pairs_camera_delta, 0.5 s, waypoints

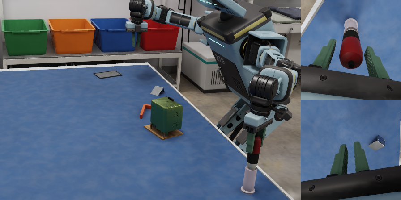R -79 -302 2266, -5 92 38, 96 -6 27, 14. L 344 151 1376, -5 93 37, -68 24 -70, 56. Base. Camera 807, 5 -93 -37

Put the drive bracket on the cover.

R: position x=+0 y=+0 z=+0 | L: position x=-3 y=-56 z=-7 rotation rx=+0.7 ry=+1.7 rz=+0.1
